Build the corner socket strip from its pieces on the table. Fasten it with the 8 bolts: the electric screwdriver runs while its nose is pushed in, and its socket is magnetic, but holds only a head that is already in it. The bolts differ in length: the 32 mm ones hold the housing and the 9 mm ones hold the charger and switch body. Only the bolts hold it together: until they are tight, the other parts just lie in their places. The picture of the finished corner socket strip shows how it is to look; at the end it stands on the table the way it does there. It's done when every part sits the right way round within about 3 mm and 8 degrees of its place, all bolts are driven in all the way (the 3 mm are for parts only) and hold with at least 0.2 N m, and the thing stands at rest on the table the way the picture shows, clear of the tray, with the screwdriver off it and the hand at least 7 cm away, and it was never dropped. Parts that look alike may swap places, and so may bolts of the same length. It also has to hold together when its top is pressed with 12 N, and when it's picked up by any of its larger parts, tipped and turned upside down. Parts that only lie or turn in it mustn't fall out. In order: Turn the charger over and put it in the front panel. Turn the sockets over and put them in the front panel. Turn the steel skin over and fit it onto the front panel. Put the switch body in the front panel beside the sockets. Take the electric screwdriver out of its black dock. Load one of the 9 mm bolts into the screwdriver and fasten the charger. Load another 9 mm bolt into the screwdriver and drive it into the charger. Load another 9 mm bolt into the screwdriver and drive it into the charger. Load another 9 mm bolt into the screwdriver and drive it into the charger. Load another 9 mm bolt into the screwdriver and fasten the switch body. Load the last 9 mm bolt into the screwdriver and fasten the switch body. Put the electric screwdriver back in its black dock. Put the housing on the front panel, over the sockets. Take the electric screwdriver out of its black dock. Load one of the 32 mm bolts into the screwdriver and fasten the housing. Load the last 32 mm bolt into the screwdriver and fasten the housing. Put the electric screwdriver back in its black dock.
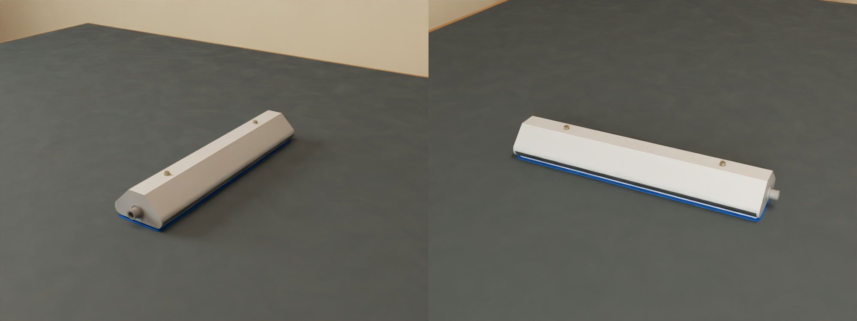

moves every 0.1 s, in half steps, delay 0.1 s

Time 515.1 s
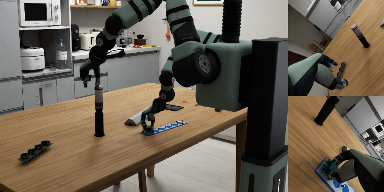C513 R506632664498600500428498569021t512522604i520555605m505555604r492536547e554527670 L451567591500600500577500436033t512491604i513430606m505463562r491466556e523479575

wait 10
R502500501500502500500
hold
R501500498500502500500
R501500498
R502502501
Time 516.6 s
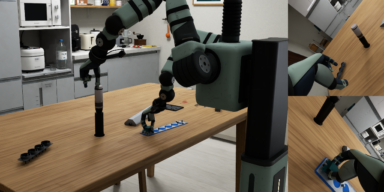C513 R506632665498600500429499570021t512522604i520555605m505555604r492536547e553527670 L451567591500600500577500436033t512491604i513430606m505463562r491466556e523479575

R502502501
hold
hold
hold
hold
hold
Ri499496499
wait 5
Rt502510497
hold
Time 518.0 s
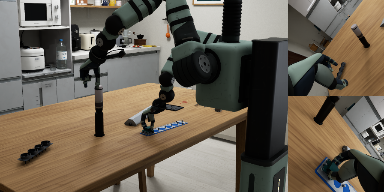C513 R506633665498600500429499570021t512522604i519555605m505555604r492536547e553528670 L451567591500600501577500436033t512491604i513430606m505463562r491466556e523479575

R501500498500502500500
hold
R502500497502498501500t501510498
R501500498502490501500
R501500498500494500500
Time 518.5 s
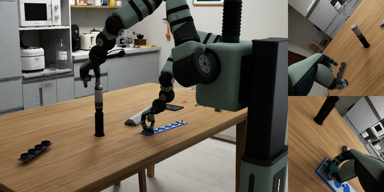C513 R506633664498600501429498570021t513522604i519555605m505555604r492536547e553528670 L451567591500600501577500436033t512491604i513430606m505463562r491466556e523479575

R502500497498514499500
R502500497500518500500
R502502497500494500500
R503500499
R506500501500506500500
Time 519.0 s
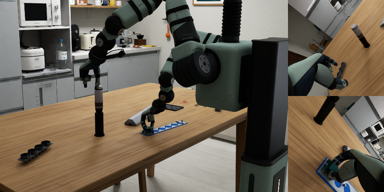C513 R506633664498600501430498571021t512522604i519556605m505555604r492536547e552528669 L451567591500600501577500436033t512491604i513430606m505463562r491466556e523479575

Ri500495499
R502500501500492500500
hold
R501500503500508500500
hold
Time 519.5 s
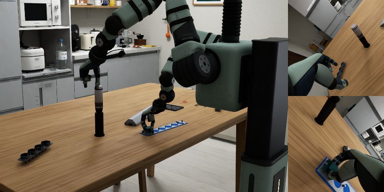C513 R506633664498600500428499570021t513522604i520556605m505555604r492536547e553528670 L451567591500600501577500436033t512491604i513430606m505463562r491466556e523479575

R500502500500494500500
R500500500502486501500
R501498498501506503500
R502500497499514502500
R502500497500494500500
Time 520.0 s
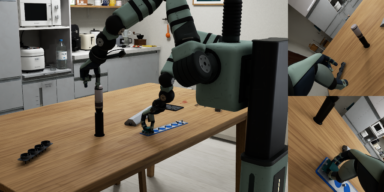C513 R506633664498600501431498573021t512522604i520555605m505555604r492536547e552528669 L451567591500600500577500436033t512491604i513430606m505463562r491466556e523479575

R502500497500486500500
R505500498500506500500
R503500499500514500500
R502500501500496500500
R502500501500488500500
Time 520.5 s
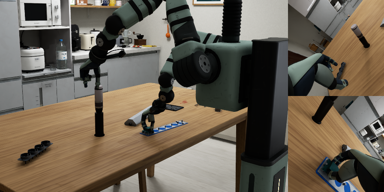C513 R506633664498600501431498573020t512523604i520555605m505556604r492536547e552529669 L451567591500600501577500436033t512491604i513430606m505463562r491466556e523479575

R503500504500504500500t501508498i500495499m500496500
R501500503500512500500t500508498
R501500503502500501500
R501500503502492501500t500509498
Rt501510498i499495499m500496499
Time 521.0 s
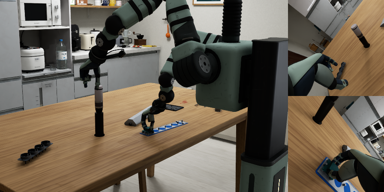C513 R506633664498600501430498571016t513525604i520553605m505553604r492536547e552528669 L451567591500600501577500436033t512491604i513430606m505463562r491466556e523479575

R502500501500500500500i499496499
R502500501500502500500
Ri499495499m500495499
R502502501
Rt501511497
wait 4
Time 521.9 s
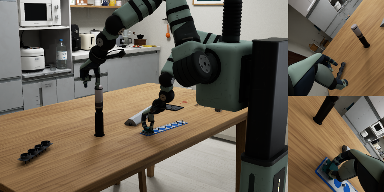C513 R506633665498600501430498571014t513526604i520551605m505553605r492536547e553528669 L451567591500600501577500436033t512491604i513430606m505463562r491466556e522479575

hold
hold
Rm500495498
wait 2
Rt502515495i499493498m500493497
R503502499t502522491i499490496m499490495
Rt501514496i499494498m500494497
Rt500502500i500499500m500499500
R503502499t500499500i500501500m500501500
Rt500498500i500501500
Rt500499500i500503500m500502500r500499502
Rt500498500i500504500m500504500r500499504
Rt500498500i500504500m500504500r500499504
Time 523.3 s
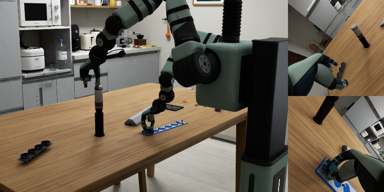C513 R506633665498600501430498571022t513521605i520555605m505555605r492536547e553528669 L451567591500600501577500436033t512491604i513430606m505463562r491466556e522479575

Ri500503500r500499505
R501500498r500499504
Rr500499504
Rt500498500i500502500m500502500
Rt500496500i500504500m500505500
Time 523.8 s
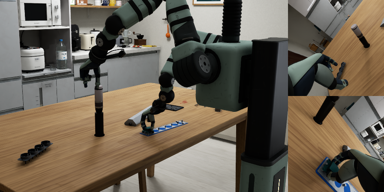C513 R506633664498600501430498571028t513519605i520559605m505560605r492534554e552528669 L451567591500600501577500436033t512491604i513430606m505463562r491466556e523479575

Rt500496500i500504500m500504500
hold
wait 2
R503496499t500498500i500502500m500502500
R501492498t500496500i500504500m500504500
R500484500t500496500
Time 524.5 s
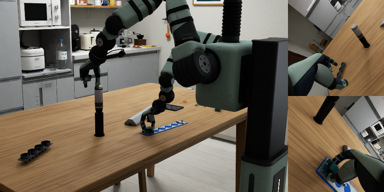C513 R506633664498600501430498571036t512515605i520564606m505564605r492534555e552528669 L451567591500600500577500436033t512491604i513430606m505463562r491466556e523479575

R502476501
R503468499
R505456498
R505446498
R503444499
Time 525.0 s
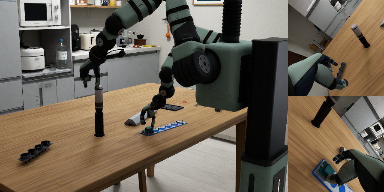C513 R506628664498600500430498571043t512511605i520567605m505567605r492534555e554522669 L451567591500600500577500436033t512491604i513430606m505463562r491466556e523479575

R501454498
R501474498
hold
hold
hold
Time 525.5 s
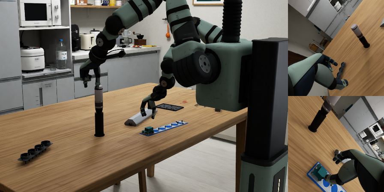C513 R506617664498600500430498571044t512511605i520567605m505568605r492534555e557515669 L451567591500600501577500436033t512491604i513430606m505463562r491466556e523479575

hold
R503498499
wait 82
Lt500501500i500498500m500500502
Lt500506501i502492501m499498516
Lt500513500i505488500m499485532
Lt500516499i505487499m500457539
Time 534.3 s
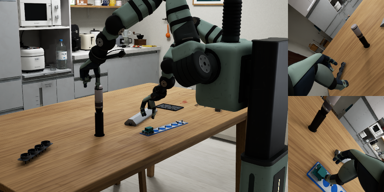C513 R506617664498600501430498571044t512511605i520567605m505568605r492534555e557515669 L451567591500600500577500436039t512495605i514425606m505463572r491466556e523479575

Lt500513498i505488498m501454528
Lm501465510
Lm501481500
hold
hold
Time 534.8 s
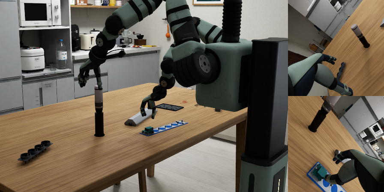C513 R506617664498600501430498571044t512511605i520567605m505568605r492534555e557515669 L451567591500600500577500436081t512510603i520410604m505413605r491466556e523479575

hold
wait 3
R503492499 L498496499t500492501i500503501m500504500
R503474499 L487486499500498500500t500489501i500507501m500507500
R509454505 L469494498500494500500t500487501i500510501m500510500
R518438513500498500500 L449522497500490500500t500494500i500510500m500511500
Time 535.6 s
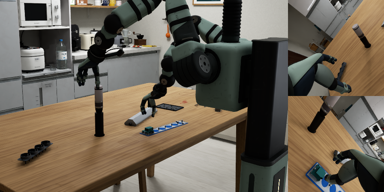C513 R506615664498600501430498571044t512511605i520567605m505568605r492534555e558513669 L449566591500600500577500436078t512504604i520414605m505414605r491466556e522478575

R529432526 L434552495500486500500t500494500i500510500m500506500
R538432538498496499500e578456532 L427568496499484502500i500505500m500505500
R549436548499496497500 L427572496499484502500t500495500i500501500m500502500
R554438551 L429572497501484503500t501485499i500505500m500508500r500500498
R556440552500496500500 L430570495501484503500t501476497i500511500m500512499
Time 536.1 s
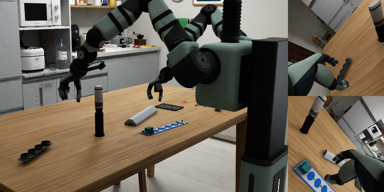C513 R516597674499600500428499569044t512511605i520567605m505568605r492534555e575501675 L430581590501600500585499447056t512493604i520426605m505425605r491466556e505487577

R556442555500496500500e609488531 L428570494500484500500t500503500i500501500m500501500r500501500
R555444556501496498500 L426572493500482500500r500500501
R555444556499496497500 L423572494501482503500
R556442555498496499500 L421568494501484503500
R555442554500496500500 L419562493499484502500
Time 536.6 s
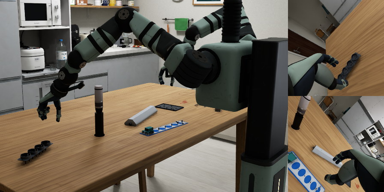C513 R530581689499600500425500566044t512511605i520567605m505568605r492534555e604497681 L410601588500600500592500461053t513493604i520428605m505428605r491466555e487505577

R552444550501496498500 L425558495499484502500
R551450545 L437558497502484501500
R544460536 L454556500502488501500
R533470528500498500500 L476548498
R520480518 L492534498
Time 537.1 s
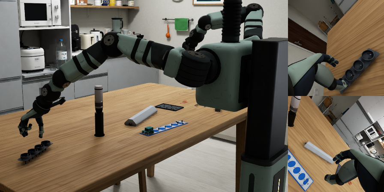C513 R542569701500600500423500564044t512511605i520567605m505568605r492534555e626500681 L393617588501600500596499473054t512494604i520428605m505427605r491466555e475526573

R511490509 L501516498
hold
hold
hold
hold
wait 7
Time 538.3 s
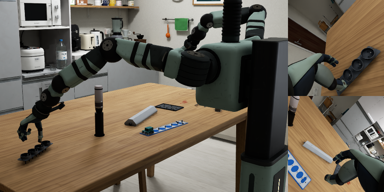C513 R544567703500600500423500564044t512511605i520567605m505568605r492534555e630501681 L393620588500600500596500473054t512494604i520428605m505427605r491466555e474531573

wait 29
L501502498
L501514498
L500528496500498500500
L502538497
L502544497
L503538499
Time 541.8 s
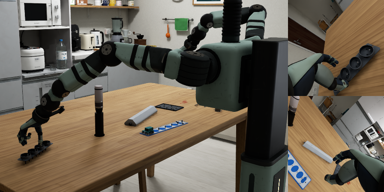C513 R544567703500600500423500564044t512511605i520567605m505568605r492534555e630501681 L393625587500600500596500473054t512494604i520428605m505427605r491466555e473535572

L504528497
L504514497
hold
hold
hold
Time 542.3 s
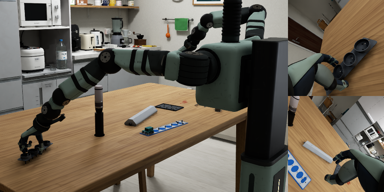C513 R544567703499600500423500564044t512511605i520567605m505568605r492534555e630501681 L393632587500600500596500473054t512494604i520428605m505427605r491466555e472541572

hold
Lt500496500i500502500m500502500
Lt500493500i500506500m500506500
Lt500490500i500509500m500509500
Lt500489500i500511500m500511500
Lt500498500i500501500m500501500
Lt500495500i500502500m500501500r500500499
Lt501491498i500503499m500502499r500500497
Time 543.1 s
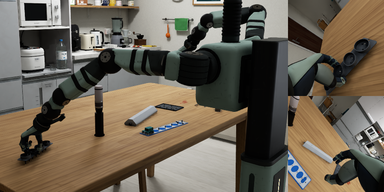C513 R544567703500600500423500564044t512511605i520567605m505568605r492534555e630501681 L393632587500600500596500473035t513485605i520437606m505437605r491466555e472541572

Lt501490498m500504499
Lt501489498i500507499m500506499
Li499507499r500500498
Lr500500498
Lr500500498
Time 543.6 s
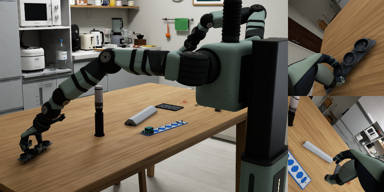C513 R544567703500600500423500564044t512511605i520567605m505568605r492534555e629501681 L393632587500600500596500473033t513482604i520437605m506437605r491466552e472541572

Lr500500498
Lr500499498
Lr500499498
Lr500499498
hold
L501494498r500499499
L501484498r500499499
L501472498
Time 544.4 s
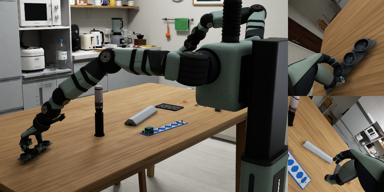C513 R544567703500600500423500564044t512511605i520567605m505568605r492534555e630501681 L393631587500600500596500473033t513483604i520437605m506437605r491464547e472541572

L503464499
L501456498
L501452498
L501456498
L503468499
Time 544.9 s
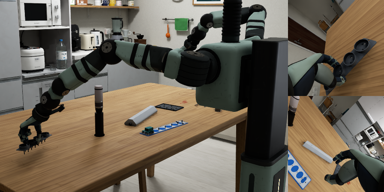C513 R544567703500600500423500564044t512511605i520567605m505568605r492534555e630501681 L393621587500600500596500473033t513483604i520437605m506437605r491464547e473533572

L503484499
hold
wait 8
Lt500490498
hold
hold
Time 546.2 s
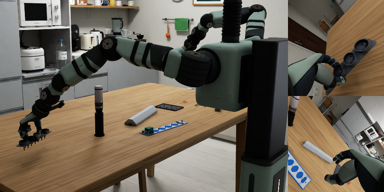C513 R544567703500600500423500564044t512511605i520567605m505568605r492534555e630501681 L393618587500600500596500473033t513483604i520437605m506437605r491464547e474529572

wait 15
Lt501490498
hold
hold
hold
hold
hold
hold
hold
hold
hold
Lm500506498
hold
hold
Lt501489498i500505499
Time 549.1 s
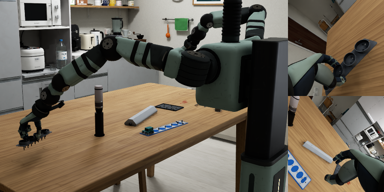C513 R544567703500600500423500564044t512511605i520567605m505568605r492534555e630501681 L393618587500600500596500473033t512483604i520438605m506437605r491464547e474529572

Lm500505499
hold
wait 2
Rt500499500i500501500m500501500 L504496500500498500500
R497496494499502497500t500495500i500505500m500505500 L521492500500492500500
R491496491497506496500 L540486502502486501500e524468534
